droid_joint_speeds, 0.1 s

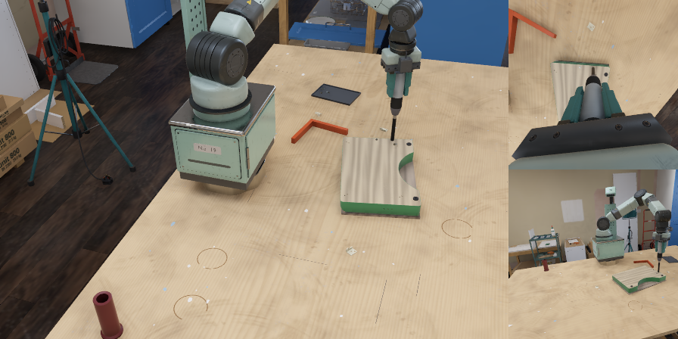R joints -74 58 -65 101 60 63 52, 419 238 968, 1 0 -100, 90 44 1, 32. Camera 557 -1236 1749, -30 76 -58, 94 34 -5

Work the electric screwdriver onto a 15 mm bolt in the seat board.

[0.00, 0.00, 0.00, 0.00, 0.00, 0.00, 0.00, 1.00]
